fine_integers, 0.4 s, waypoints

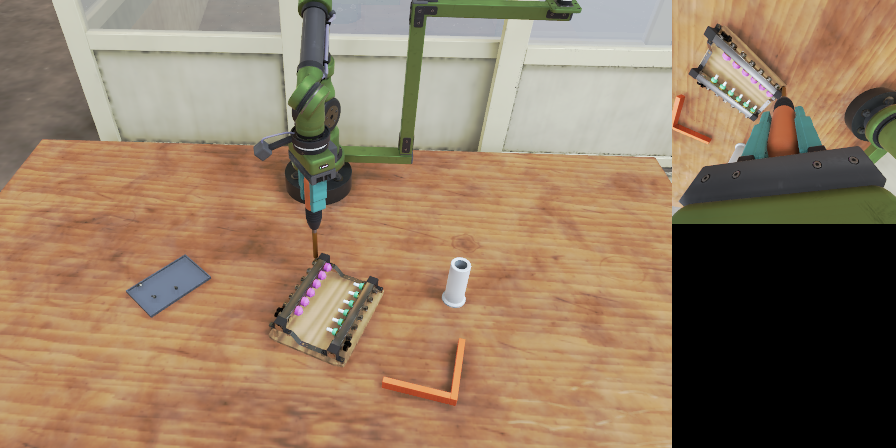R 301 17 206, 0 0 -100, -85 -53 0, 32. Camera 1109 109 884, -74 -4 -68, -6 100 0
30130,1748,20571,27472,-15188,-23,3179

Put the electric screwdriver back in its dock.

30224,2156,24548,27440,-15246,-24,1553
